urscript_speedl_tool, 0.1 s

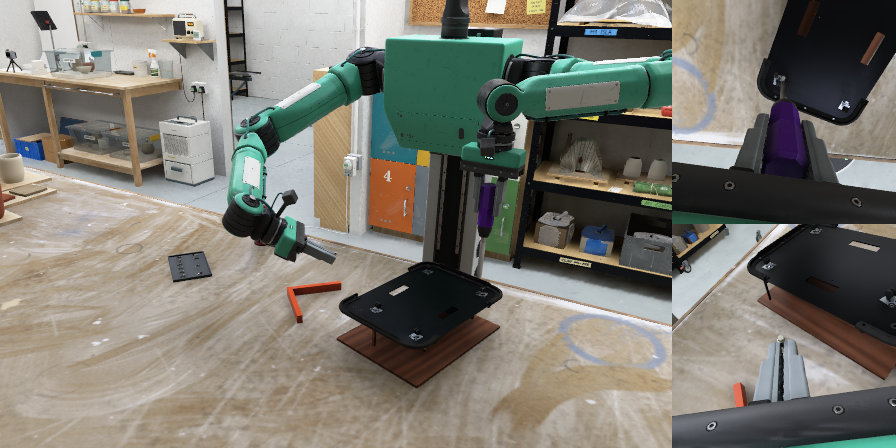R -11 520 1073, 87 48 5, 5 1 -100, 2. L 300 375 1001, 0 100 0, -83 0 56, 29. Base. Camera 650, 0 38 92, 100 -1 0

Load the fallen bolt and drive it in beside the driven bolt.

speedl(in_tool([-0.007, -0.011, 0.004, 0.22, 0.10, -0.13]), a=5) # right
rq_move(245) # right
speedl(in_tool([0.000, 0.000, 0.000, 0.00, 0.00, 0.00]), a=5) # left
rq_move(212) # left
set_base([0.000, 0.000, 0.00])
